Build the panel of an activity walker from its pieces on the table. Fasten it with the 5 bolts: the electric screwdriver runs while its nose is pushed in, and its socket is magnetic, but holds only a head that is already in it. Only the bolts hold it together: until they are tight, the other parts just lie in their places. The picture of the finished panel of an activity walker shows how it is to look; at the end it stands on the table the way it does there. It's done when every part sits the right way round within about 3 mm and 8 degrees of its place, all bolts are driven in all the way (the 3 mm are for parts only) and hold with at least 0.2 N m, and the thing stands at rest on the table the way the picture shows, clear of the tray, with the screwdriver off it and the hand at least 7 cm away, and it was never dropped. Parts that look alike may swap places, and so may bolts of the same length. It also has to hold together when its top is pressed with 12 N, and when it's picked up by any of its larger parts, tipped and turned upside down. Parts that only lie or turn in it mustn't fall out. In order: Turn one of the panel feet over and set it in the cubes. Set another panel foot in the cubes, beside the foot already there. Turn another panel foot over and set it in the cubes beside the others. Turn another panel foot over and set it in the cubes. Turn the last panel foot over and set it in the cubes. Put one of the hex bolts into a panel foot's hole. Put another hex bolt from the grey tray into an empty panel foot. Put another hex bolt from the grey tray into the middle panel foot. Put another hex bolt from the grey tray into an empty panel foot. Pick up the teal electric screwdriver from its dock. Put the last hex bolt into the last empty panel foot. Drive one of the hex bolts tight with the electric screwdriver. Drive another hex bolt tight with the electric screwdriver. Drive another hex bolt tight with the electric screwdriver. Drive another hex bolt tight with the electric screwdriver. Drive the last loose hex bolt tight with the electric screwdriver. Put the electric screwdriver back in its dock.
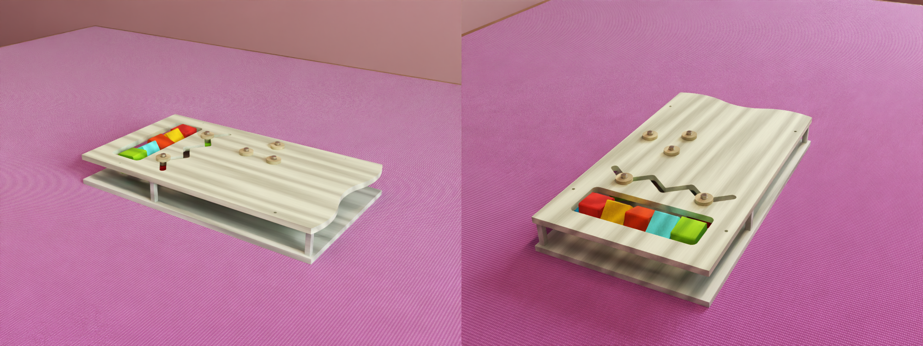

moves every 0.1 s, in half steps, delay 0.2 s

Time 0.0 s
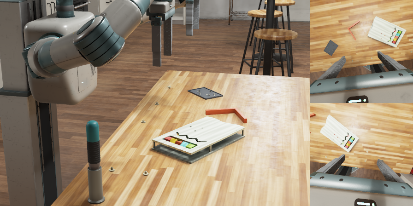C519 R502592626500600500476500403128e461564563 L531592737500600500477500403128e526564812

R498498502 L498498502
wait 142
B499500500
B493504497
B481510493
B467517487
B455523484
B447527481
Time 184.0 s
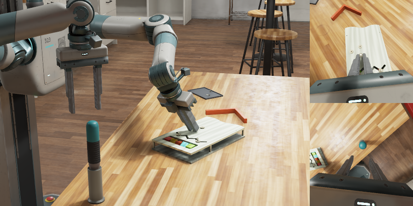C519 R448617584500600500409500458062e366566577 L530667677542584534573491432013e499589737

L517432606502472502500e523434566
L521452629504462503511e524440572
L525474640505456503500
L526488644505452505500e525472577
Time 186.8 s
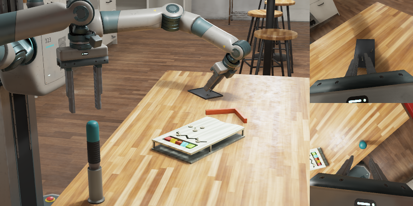C519 R448617584500600500409500458062e365567577 L554671808457576548575501567024e513590815

hold
hold
hold
hold
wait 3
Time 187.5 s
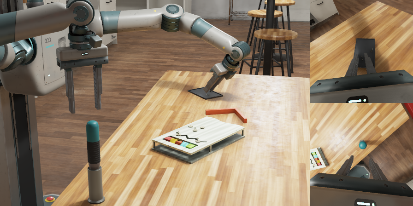C519 R448617584500600500409500458062e365567577 L554672808457577548575500567024e513591815

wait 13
L500506502
L502514502498500500492
L502522502
L502524502
L500522502
L500514502
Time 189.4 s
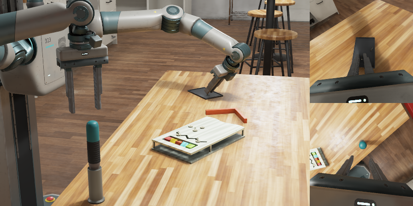C519 R448617584500600500409500458062e365567577 L554674808457577547575500567016e513592814

L500508502
hold
hold
L498502502500500498484
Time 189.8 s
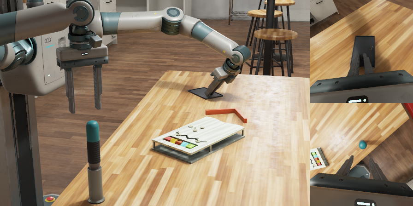C519 R448617584500600500409500458062e365567577 L555677808457577548575500567016e513594814

hold
L498502502500500500500
L498502502
hold
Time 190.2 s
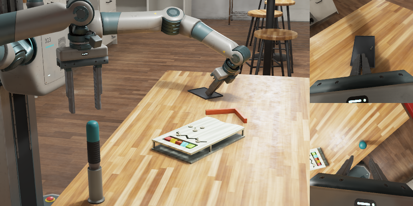C519 R448617584500600500409500458062e365567577 L555677808458577548575500567006e513594813

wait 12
L498494502
L500470502
L498438500496502497500
L498402487489504494500
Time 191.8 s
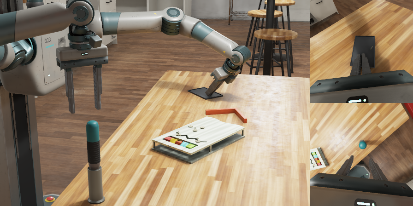C519 R448617584500600500409500458062e365567577 L555677808457577548575500567006e513594813

L494386468482506488500e482416539
L490390441473508484500
L485408413467510481500
L480432390461510480500
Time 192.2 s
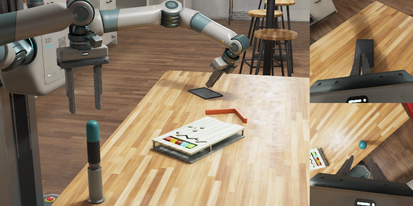C519 R448617584500600500409500458062e365567577 L555664806461580545576501565006e511585819

L478456375459510479500
L480476365459512479500
L482490360460512478500e494486507
L480496357460512478500
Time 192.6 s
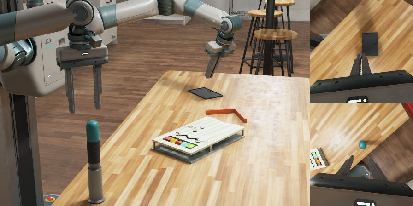C519 R448617584500600500409500458062e365567577 L552651790473591530580504560006e507574826

L478498359458512477500
L477496361458512477500
L477496363458512477500
L477496363458512477500e504508499
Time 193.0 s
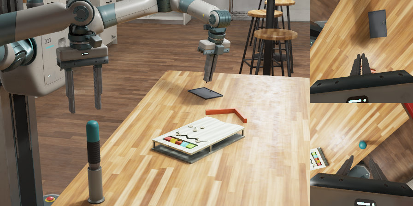C519 R448617584500600500409500458062e365567577 L549650767487599511585505553006e506572827

L477500363458512477500
L478502359458512477500
L480504359458512477500
L482502360458512477500
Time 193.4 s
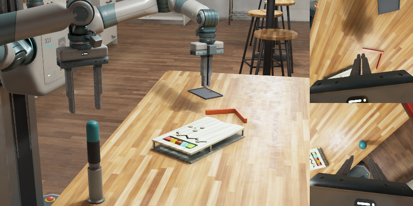C519 R448617584500600500409500458062e365567577 L545649744500599489589505545006e506573828

L481502361458512477500e513528476
L483502364458512475500
L483504364458512475500
L483510364458514475500
